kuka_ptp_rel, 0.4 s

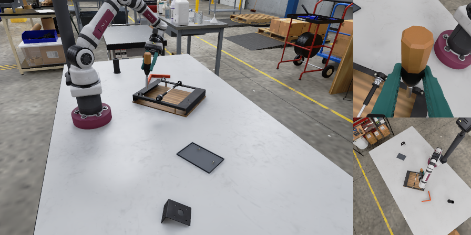R joints -30 40 89 -61 123 -70, 281 73 193, -46 -63 -63, -85 51 12, 30. Camera 53 -998 575, 29 81 -52, 94 -33 1

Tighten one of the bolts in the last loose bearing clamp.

PTP_REL {A1 1.24, A2 0.60, A3 2.70, A4 0.71, A5 0.68, A6 4.01}
GRIP(1.4)
